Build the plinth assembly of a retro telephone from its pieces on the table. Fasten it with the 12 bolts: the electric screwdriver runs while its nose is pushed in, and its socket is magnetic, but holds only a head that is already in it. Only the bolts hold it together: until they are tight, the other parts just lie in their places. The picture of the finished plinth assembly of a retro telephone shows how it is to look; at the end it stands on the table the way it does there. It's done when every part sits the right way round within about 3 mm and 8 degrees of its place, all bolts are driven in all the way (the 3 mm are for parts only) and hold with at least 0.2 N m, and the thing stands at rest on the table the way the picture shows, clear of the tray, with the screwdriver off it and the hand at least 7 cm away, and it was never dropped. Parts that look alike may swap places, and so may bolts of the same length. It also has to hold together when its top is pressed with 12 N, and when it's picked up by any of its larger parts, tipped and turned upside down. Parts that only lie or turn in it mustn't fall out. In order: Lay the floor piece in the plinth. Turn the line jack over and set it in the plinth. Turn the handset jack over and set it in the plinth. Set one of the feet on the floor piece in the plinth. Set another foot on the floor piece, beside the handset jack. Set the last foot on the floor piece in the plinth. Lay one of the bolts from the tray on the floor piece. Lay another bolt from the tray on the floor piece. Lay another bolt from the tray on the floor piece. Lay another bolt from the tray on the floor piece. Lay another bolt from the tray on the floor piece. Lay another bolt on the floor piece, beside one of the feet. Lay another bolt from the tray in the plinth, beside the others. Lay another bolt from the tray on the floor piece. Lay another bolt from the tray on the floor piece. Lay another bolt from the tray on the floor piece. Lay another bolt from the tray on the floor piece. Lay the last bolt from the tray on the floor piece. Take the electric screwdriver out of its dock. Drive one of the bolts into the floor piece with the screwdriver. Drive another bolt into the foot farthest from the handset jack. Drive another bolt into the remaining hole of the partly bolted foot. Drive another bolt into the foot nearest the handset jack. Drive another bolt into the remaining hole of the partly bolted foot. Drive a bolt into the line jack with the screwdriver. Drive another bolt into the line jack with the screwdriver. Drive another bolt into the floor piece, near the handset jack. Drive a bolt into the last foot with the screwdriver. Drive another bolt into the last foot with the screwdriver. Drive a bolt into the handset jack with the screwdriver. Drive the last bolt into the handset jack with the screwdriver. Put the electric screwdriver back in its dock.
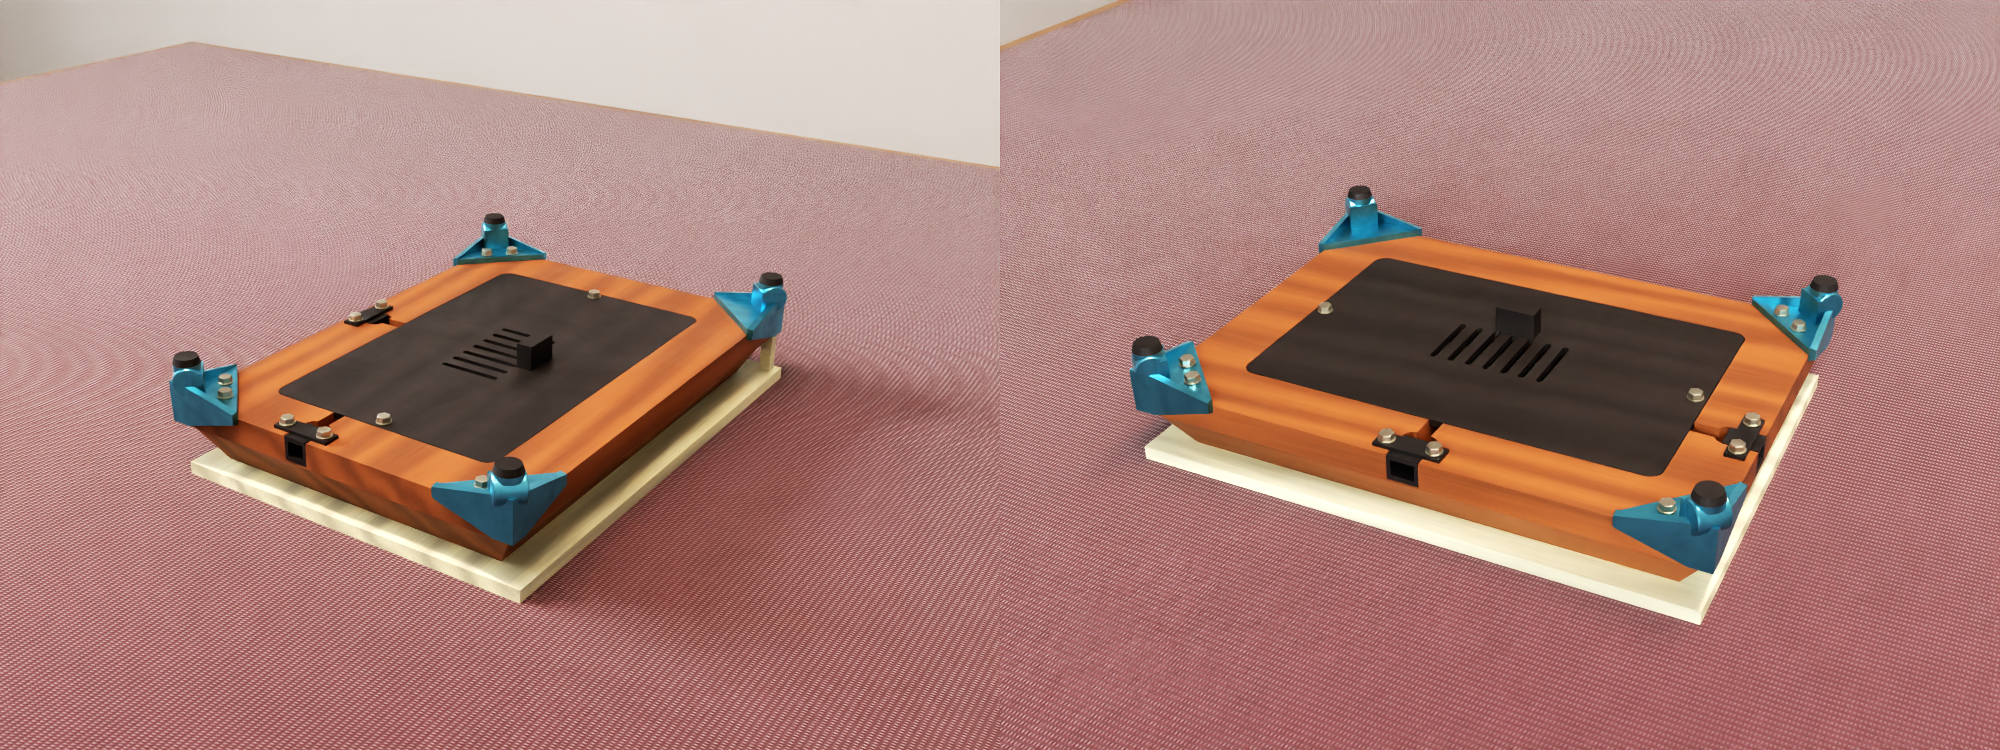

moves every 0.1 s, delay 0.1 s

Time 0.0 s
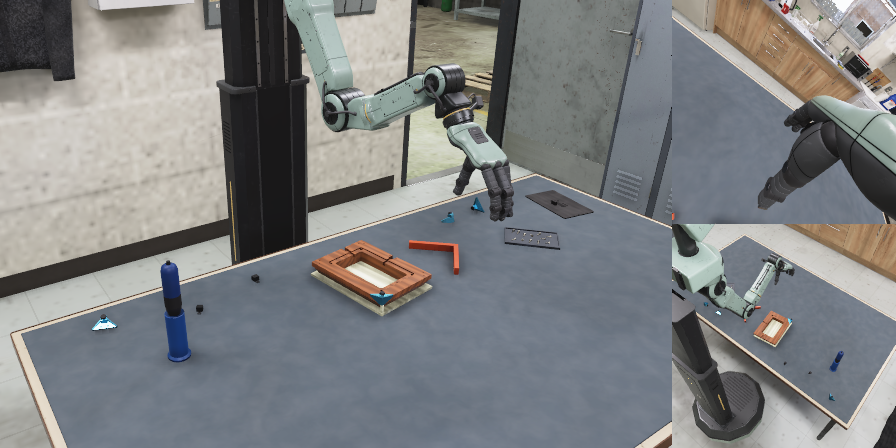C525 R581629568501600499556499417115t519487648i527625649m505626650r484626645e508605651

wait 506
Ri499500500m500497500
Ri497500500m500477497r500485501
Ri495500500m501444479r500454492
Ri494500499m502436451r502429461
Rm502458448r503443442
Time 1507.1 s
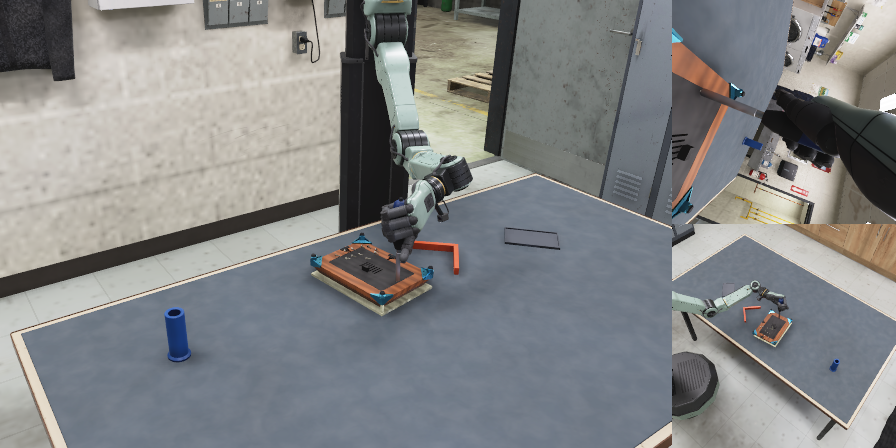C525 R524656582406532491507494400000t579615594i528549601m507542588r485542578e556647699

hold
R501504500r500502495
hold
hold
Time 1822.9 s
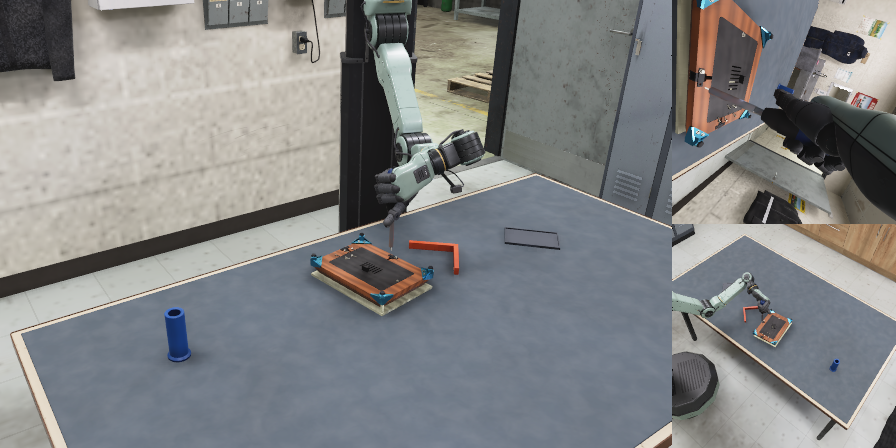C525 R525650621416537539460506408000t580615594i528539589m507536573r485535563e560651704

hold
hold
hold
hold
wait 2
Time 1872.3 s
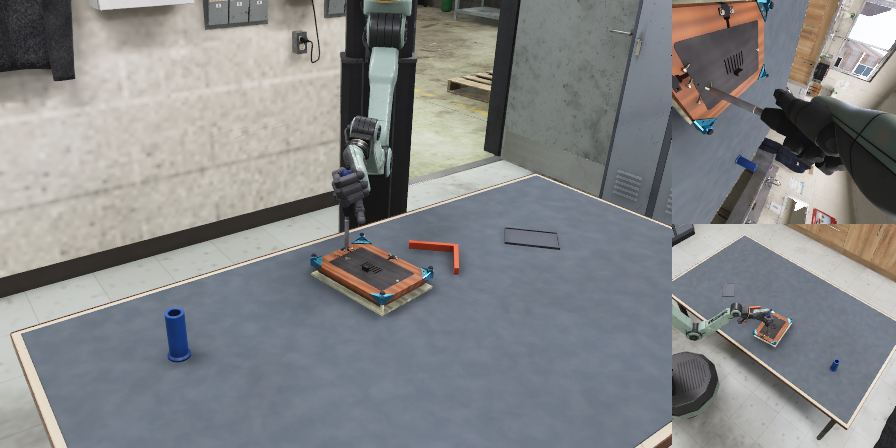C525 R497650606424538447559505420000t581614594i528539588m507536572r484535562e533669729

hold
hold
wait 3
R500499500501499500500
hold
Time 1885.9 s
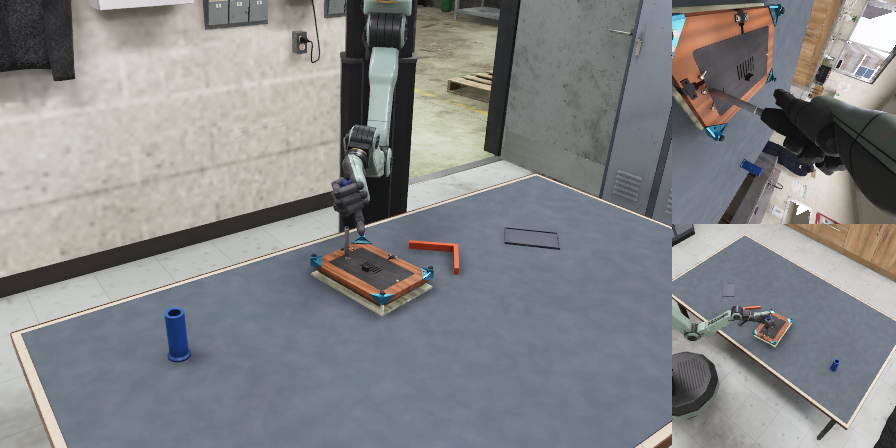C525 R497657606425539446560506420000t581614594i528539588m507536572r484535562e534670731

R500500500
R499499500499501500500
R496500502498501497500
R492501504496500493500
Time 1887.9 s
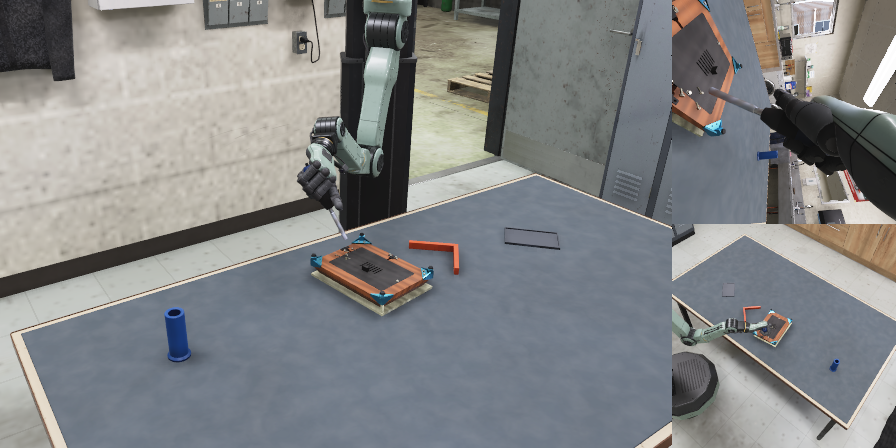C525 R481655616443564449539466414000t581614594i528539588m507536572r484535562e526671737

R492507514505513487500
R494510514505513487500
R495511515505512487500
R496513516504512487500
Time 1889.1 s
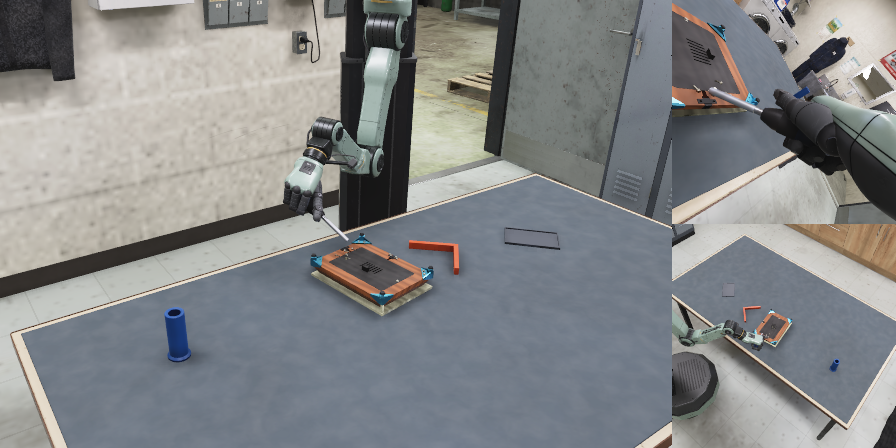C525 R477677636471595487475479406000t581614594i528539588m507536572r484535561e527673740

hold
R500499500
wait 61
R501502499
R502505498
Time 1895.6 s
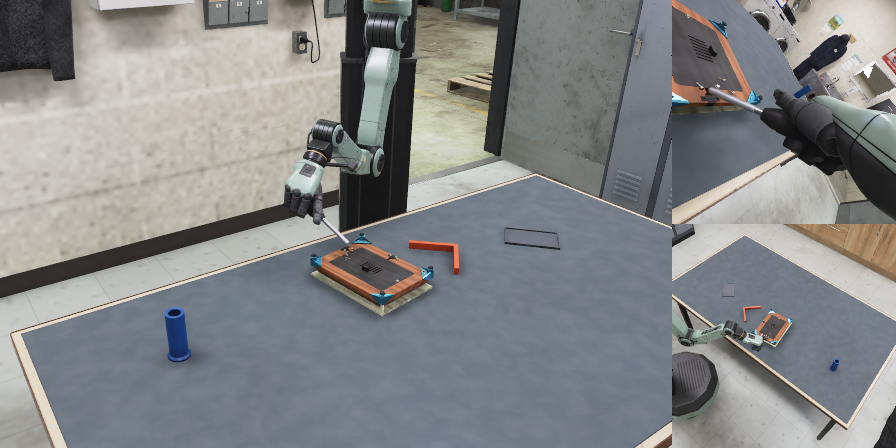C525 R478678636471595487475479406000t581614594i528539588m507536572r484535561e527673740

R503506497
R504505498
R505503498
R505500499
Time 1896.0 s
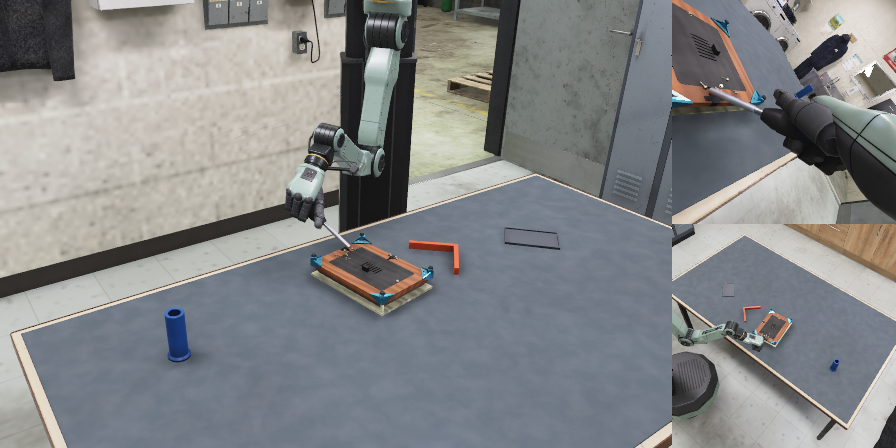C525 R479681635471595487474480406000t581614594i528539588m507536572r484535561e528673741

R505499498
R506500497
R508499496
R509499496500499500500
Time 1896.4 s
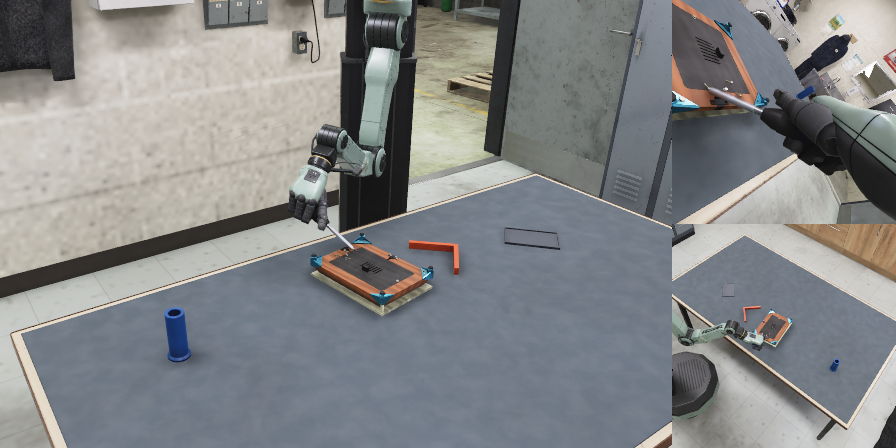C525 R481681634471595487474479406000t581614594i528539588m507536572r484535561e528673741

R510499495
R510499495
R511499495
R511499494
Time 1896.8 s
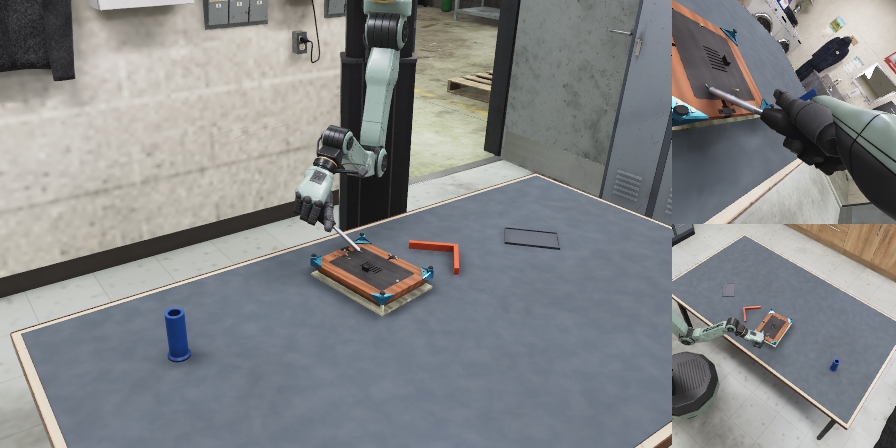C525 R485681632471595487475479405000t581614594i528539588m507536572r484535561e530673740

R510499494
R511499495
R511500495
R510500495
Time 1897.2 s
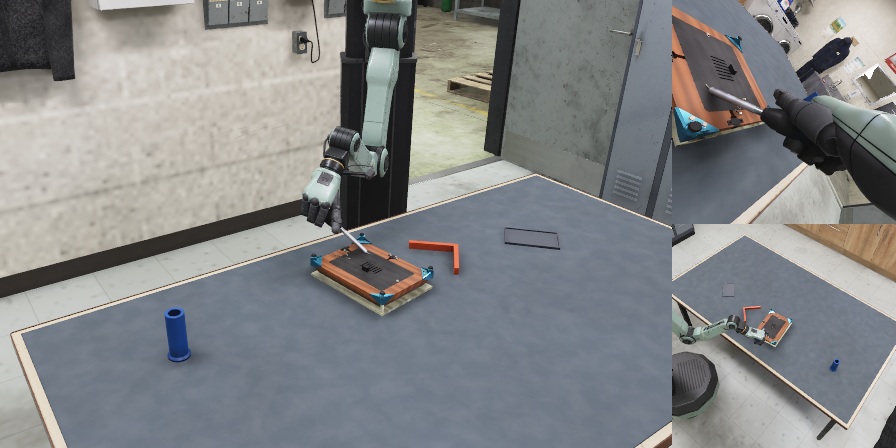C525 R490681629471595487475479405000t581614594i528539588m507536572r484535561e531673739

R510500495
R510500496
R507499497
R503499499
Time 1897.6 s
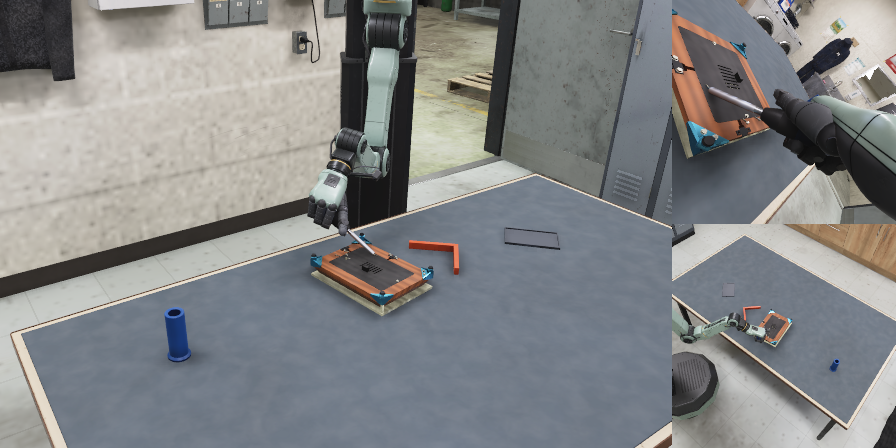C525 R494682627471595487475479405000t581614594i528539588m507536572r484535561e532673738

hold
hold
hold
hold
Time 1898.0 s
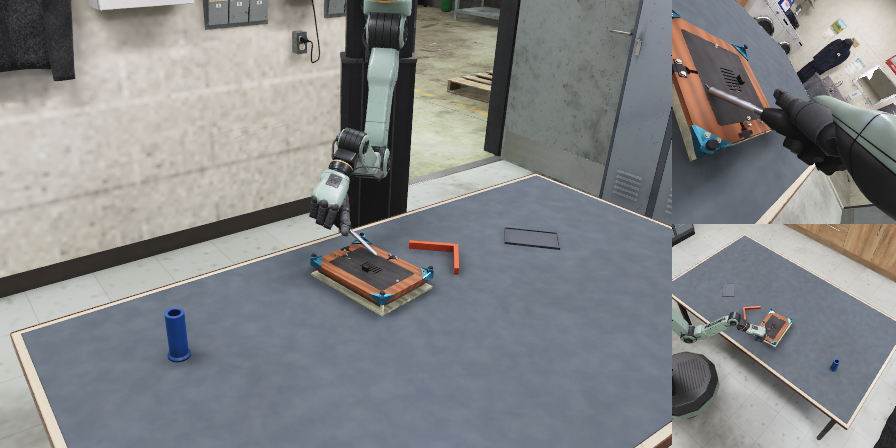C525 R495682627471595487475479405000t581614594i528539588m507536572r484535561e532672738

hold
hold
hold
hold
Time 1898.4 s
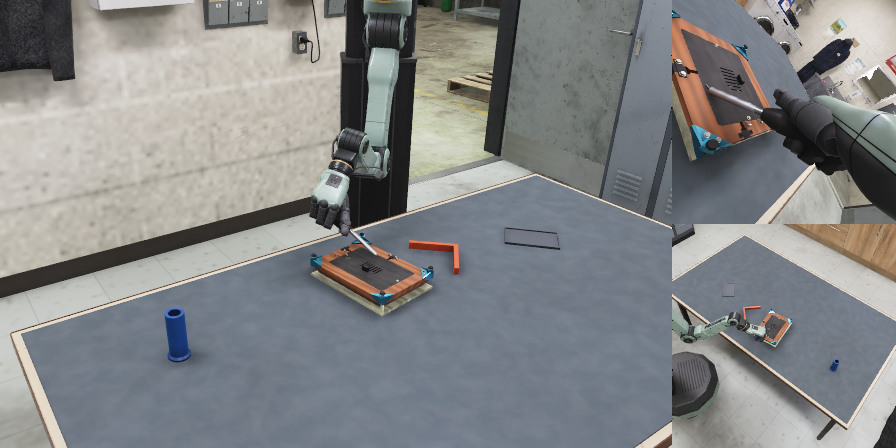C525 R495682627471595487475479405000t581614594i528539588m507536572r484535561e532672738

hold
hold
hold
hold
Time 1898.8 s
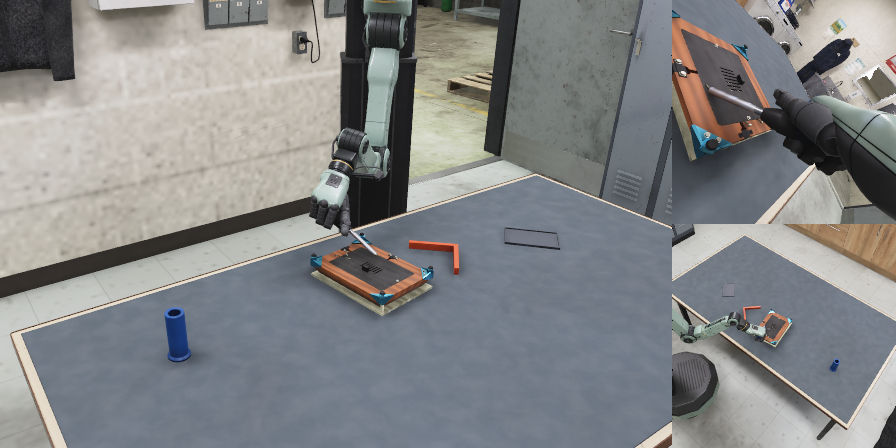C525 R495682627471595487475479405000t581614594i528539588m507536572r484535561e532672738

hold
hold
hold
hold
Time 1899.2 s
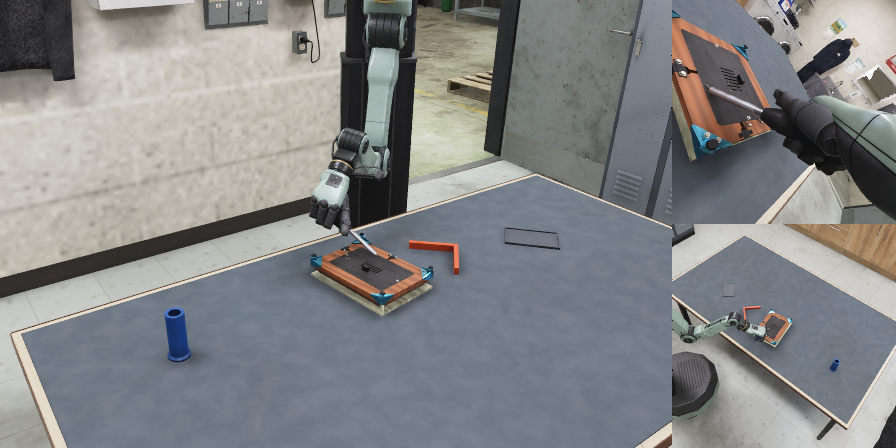C525 R495682627471595487475479405000t581614594i528539588m507536572r484535561e532672738

hold
hold
hold
hold
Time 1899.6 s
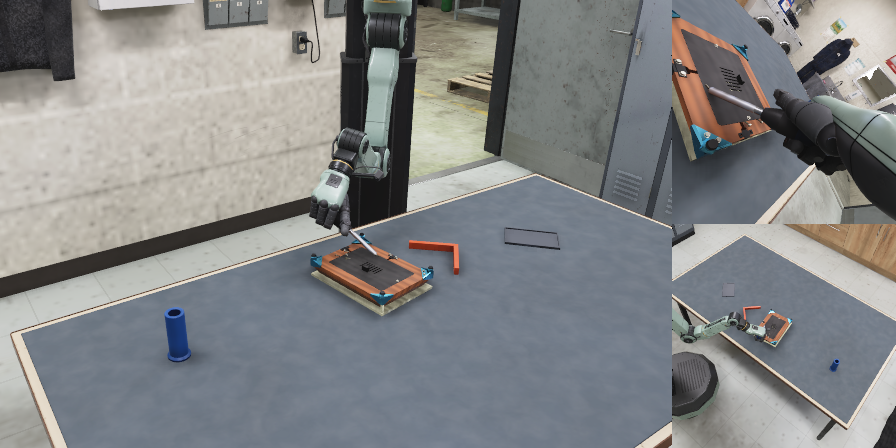C525 R495682627471595487475479405000t581614594i528539588m507536572r484535561e532672738

hold
hold
hold
hold
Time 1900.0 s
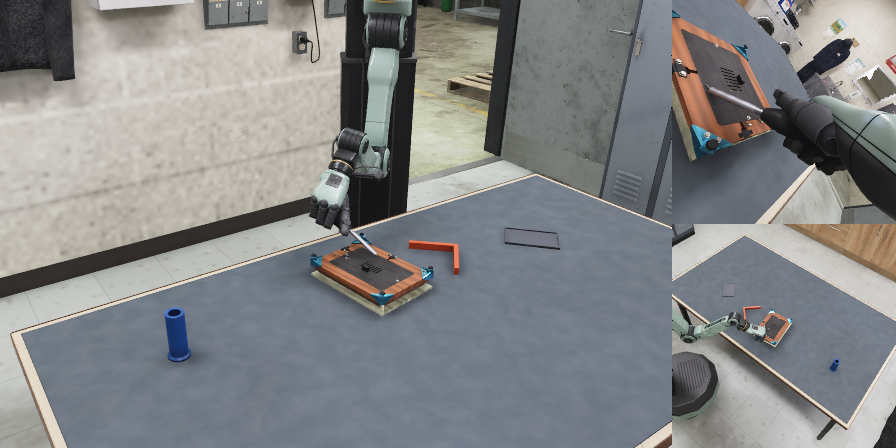C525 R495682627471595487475479405000t581614594i528539588m507536572r484535561e532672738

hold
hold
hold
hold
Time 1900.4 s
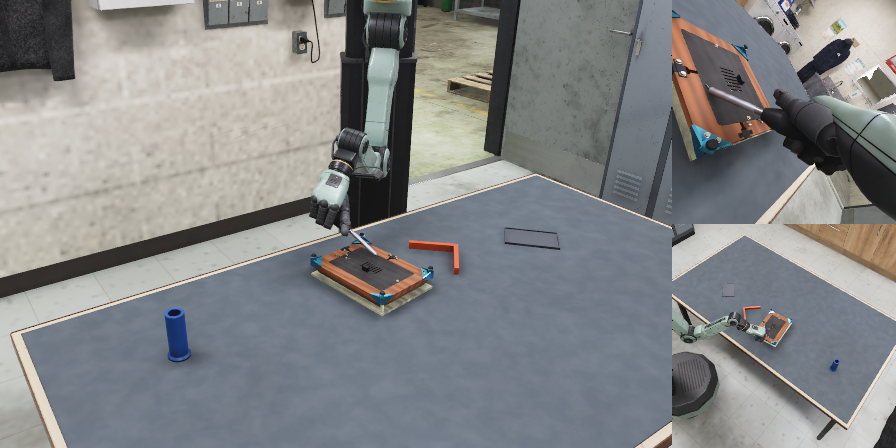C525 R495682627471595487475479405000t581614594i528539588m507536572r484535561e532672738

hold
hold
hold
hold
hold
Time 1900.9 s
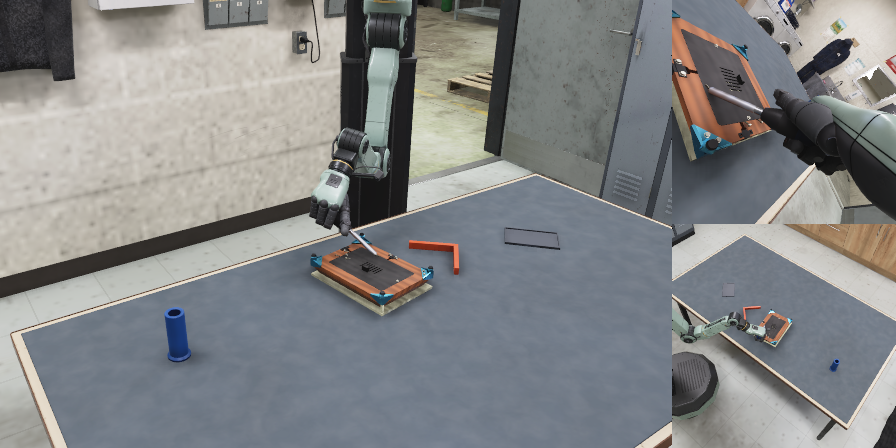C525 R495682627471595487475479405000t581614594i528539588m507536572r484535561e532672738

hold
hold
hold
hold
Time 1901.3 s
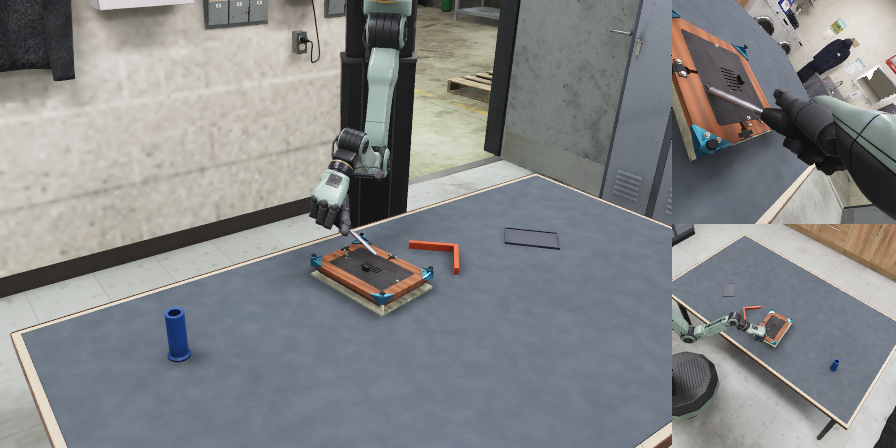C525 R495682627471595487475479405000t581614594i528539588m507536572r484535561e532672738

hold
hold
hold
R502499499500501500500
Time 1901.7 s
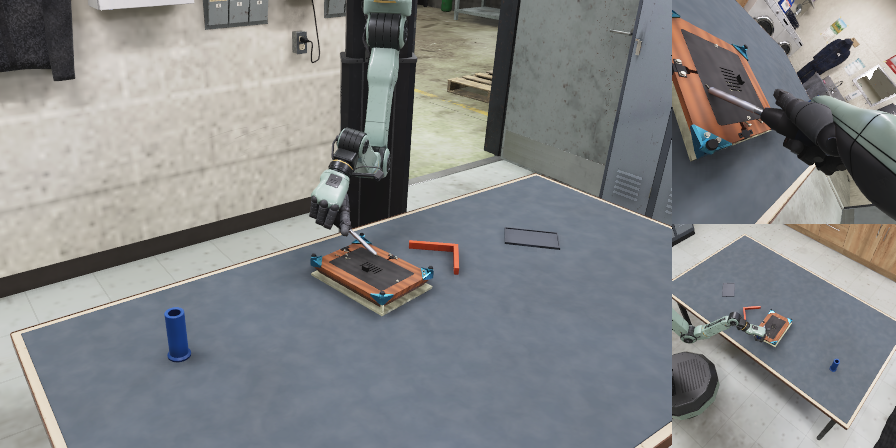C525 R495682627471595487475479405000t581614594i528539588m507536572r484535561e532672738

R506499498500502500500
R509499497500503501500
R510499497500503501500
R510498497
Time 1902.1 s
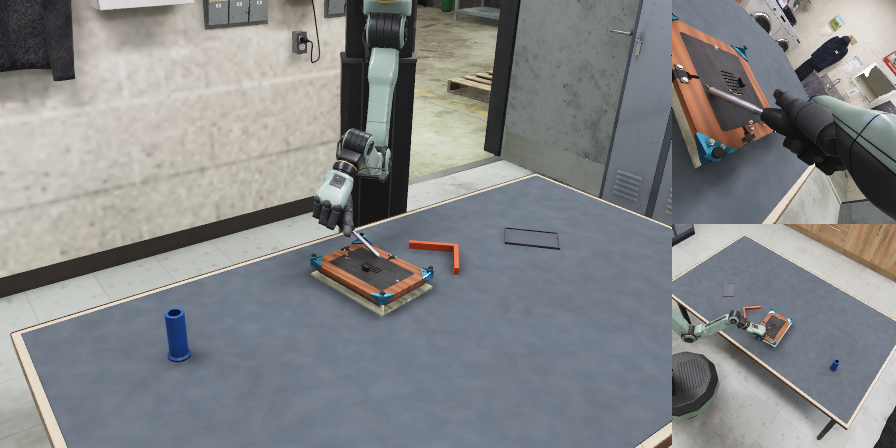C525 R498681626470595488472479406000t581614594i528539588m507536572r484535561e533672737

R508498498501502501500
R506497498502501502500
R505495499502500503500
R505493498503500504500
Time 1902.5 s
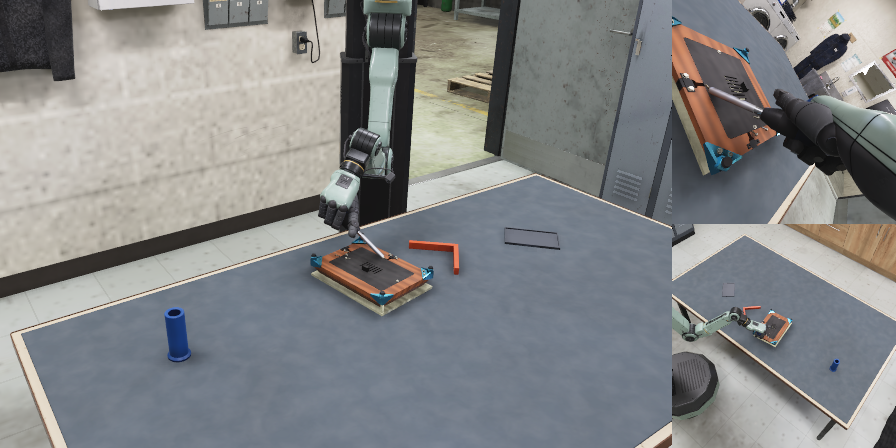C525 R501681625468594490471480407000t581614594i528539588m507536572r484535561e535672735

R506489498504500507500
R507486497505500509500
R508485497506500510500
R509485496507500511500
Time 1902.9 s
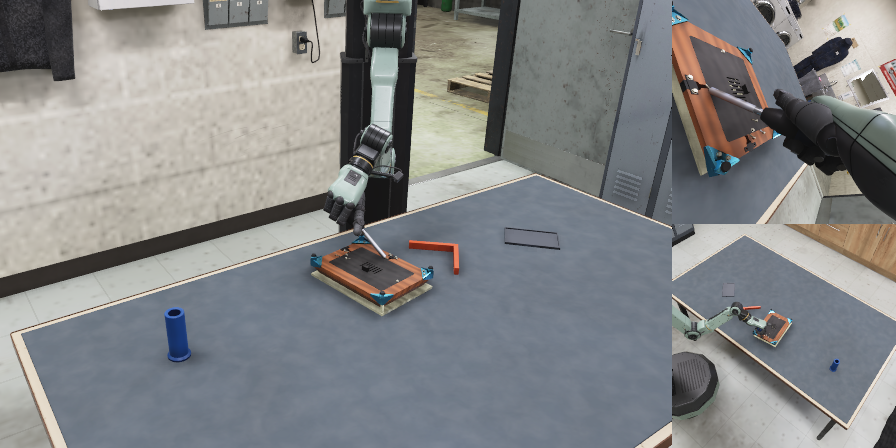C525 R503676624458591495473483405000t581614594i528539588m507536572r484535561e537670732

R510484495507500512500
R512483493508500513500
R515482491509500514500
R517481490509500515500
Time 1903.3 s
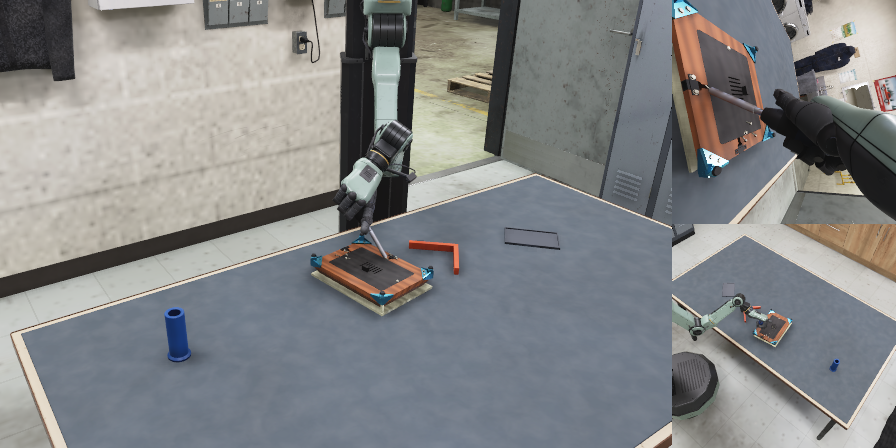C525 R507669622441581505475488404000t581614594i528539588m507536572r484535561e541667724

R519481490509500516500
R520481490509500516500
R519482490510500515500
R519484489510500515500
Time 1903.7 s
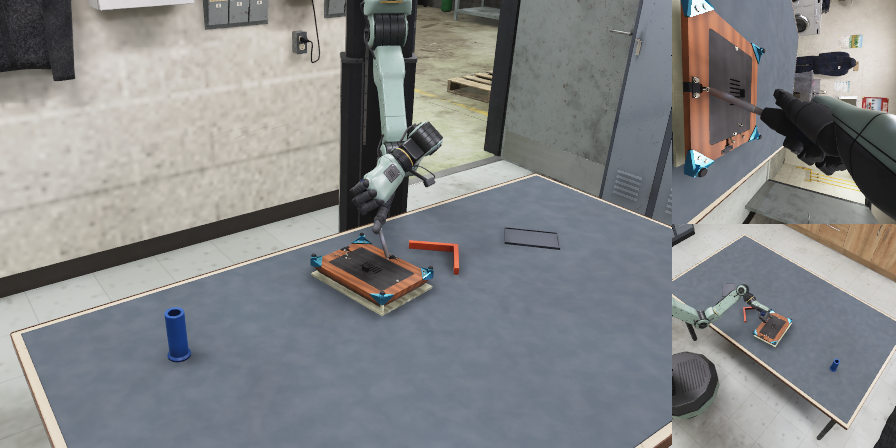C525 R514660618424563516477497403000t581614594i528539588m507536572r484535561e548662715

R519485487510500515500
R519488487510499514500
R519490487509499513500
R516493489508499511500
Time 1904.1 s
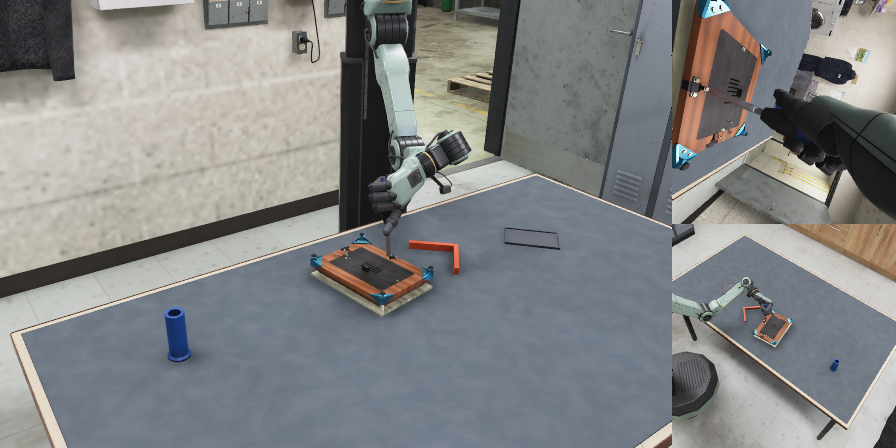C525 R521654613412540524477507403000t581614594i528539588m507536572r484535561e556655707

R511495492505499507500
R506497496503500504500
R502498499501500501500
R500499500
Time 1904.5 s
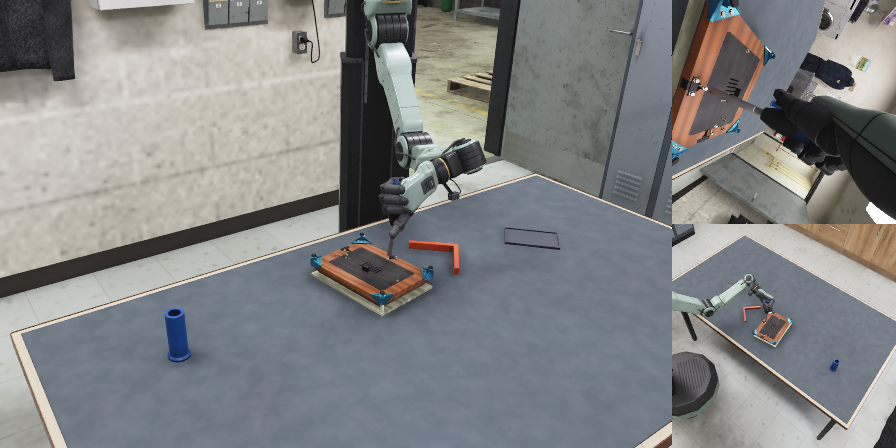C525 R525652610408528526476512404000t581614594i528539588m507536572r484535561e560650703

hold
hold
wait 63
R500500501499500499500
R497502503498500497500
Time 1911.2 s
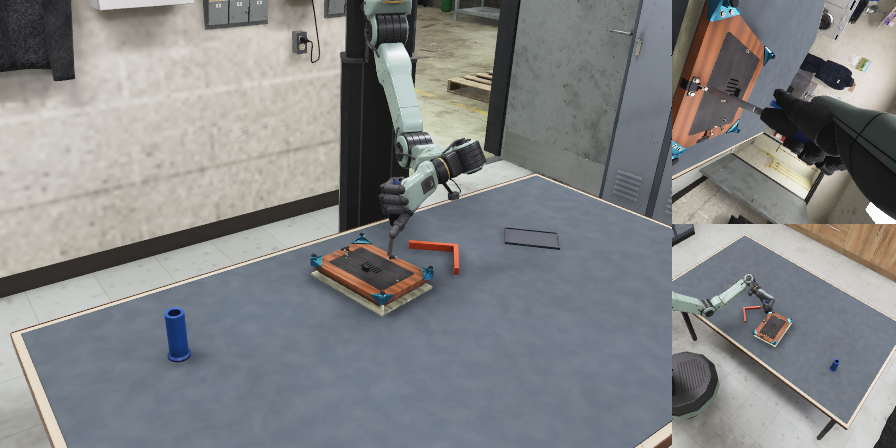C525 R525652610408529526476511404000t581614594i528539588m507536572r484535561e560650703

R494505505497500496500
R493505505497500496500
R495505504497500497500
R498504503
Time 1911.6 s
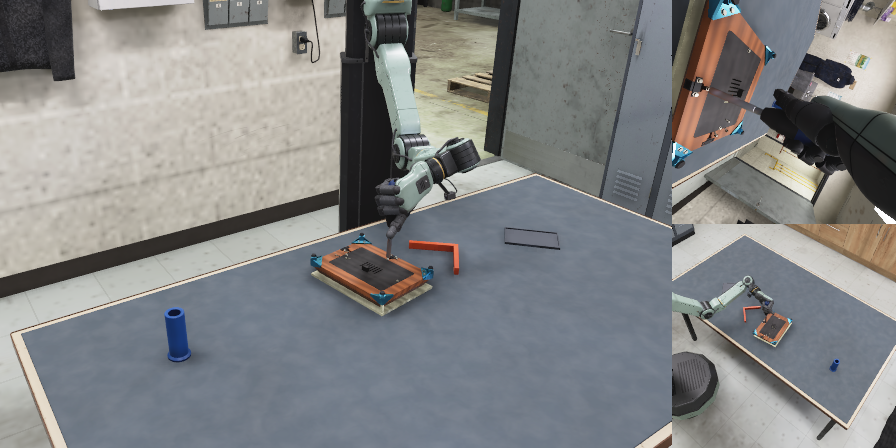C525 R523654612409534525477509403000t581614594i528539588m507536572r484535561e559653705

R500503502
R500502500
R499503500
R499504500
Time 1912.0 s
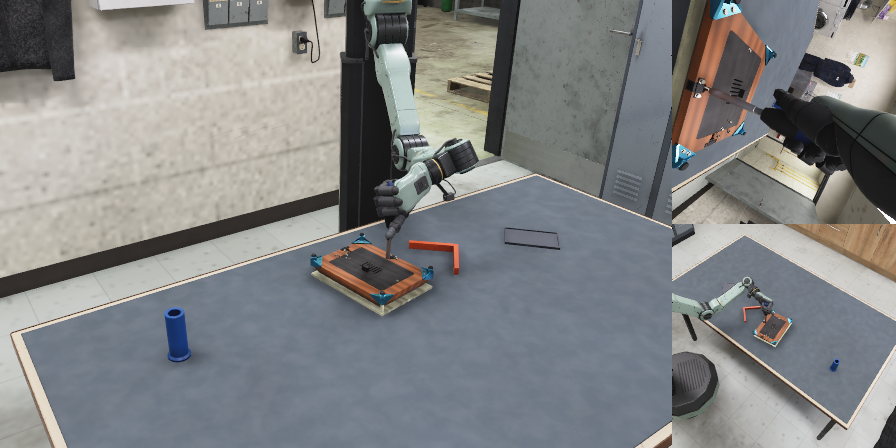C525 R523655613409535524477508403000t581614594i528539588m507536572r484535561e558654706

R499505500
R499506500
R499506500
hold
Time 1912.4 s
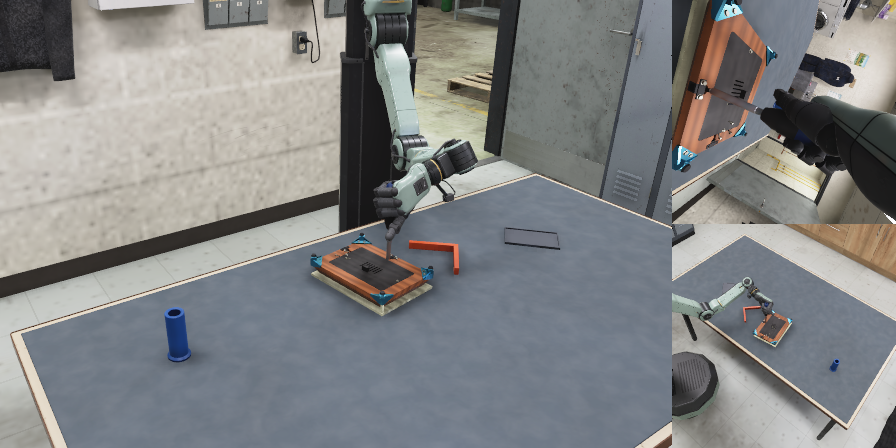C525 R522656613410536524477507403000t581614594i528539588m507536572r484535561e558654707

hold
hold
R500503500
R500500500
